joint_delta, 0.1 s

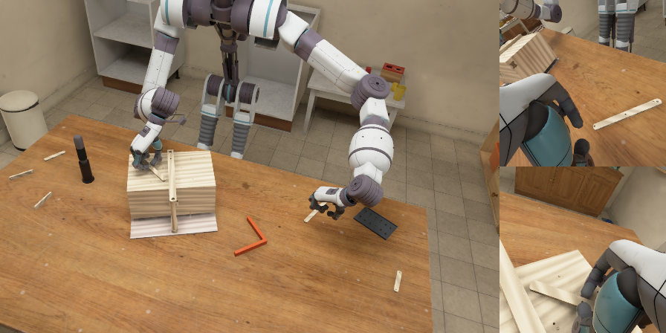R joints 39 11 -31 119 -9 -109 57, 637 -64 174, 4 9 -100, 87 -49 -1, 1, tips 24 42 134, 27 72 135, 9 56 79. L joints 59 68 -52 71 110 -94 -109, 554 591 101, -9 3 -100, 29 96 1, 9, tips 24 -37 133, 26 -79 135, 9 -54 93. Torso joints 516. Base. Camera 1588 532 1150, -74 -17 -65, -29 95 8

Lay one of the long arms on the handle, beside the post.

R498498500494493503507499t501505498i501495497m500500500 L500501500501501500500499t500500500i500500499m500500500 B500500500
